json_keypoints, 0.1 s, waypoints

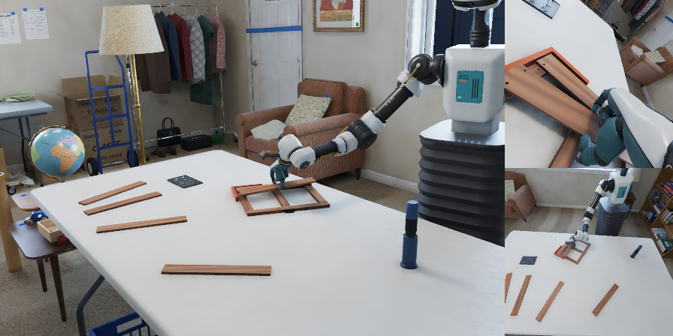R 368 -616 30, 0 0 -100, -55 -84 0, 25, tips 17 20 107, 17 74 107, 6 45 63, -10 43 56, -22 42 51. Base. Camera 1873 515 692, -73 -61 -29, -63 77 -4
{"arm": {"points": [368.9, -616.0, 150.3, 380.7, -597.3, 30.2, 356.2, -634.8, 30.3], "thumb": [16.6, 19.8, 106.6], "index": [16.9, 74.5, 107.2], "middle": [6.5, 44.8, 62.7], "ring": [-10.5, 42.6, 56.1], "little": [-21.7, 41.9, 50.8]}, "base": [0.0, 0.0, 0.000]}

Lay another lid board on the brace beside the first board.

{"arm": {"points": [366.8, -615.8, 150.2, 376.4, -603.8, 30.3, 360.5, -628.3, 30.2], "thumb": [16.8, 29.3, 103.8], "index": [17.4, 63.9, 103.8], "middle": [6.5, 44.1, 63.3], "ring": [-10.7, 42.9, 55.8], "little": [-21.3, 41.9, 50.8]}, "base": [0.1, -0.1, 0.000]}
